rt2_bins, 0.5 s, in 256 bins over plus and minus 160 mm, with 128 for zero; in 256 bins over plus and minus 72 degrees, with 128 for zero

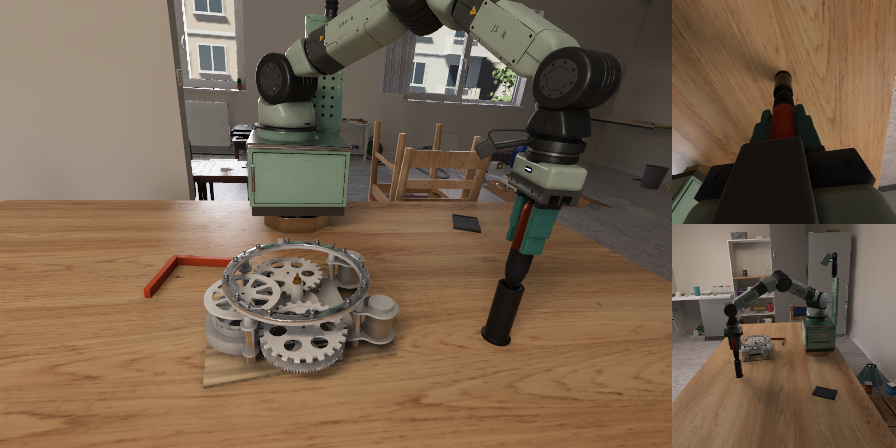R 517 314 947, 0 0 -100, 99 -16 0, 33. Camera 930 -52 1158, -90 16 -40, 15 99 6

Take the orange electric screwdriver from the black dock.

0 128 129 180 128 128 128 255
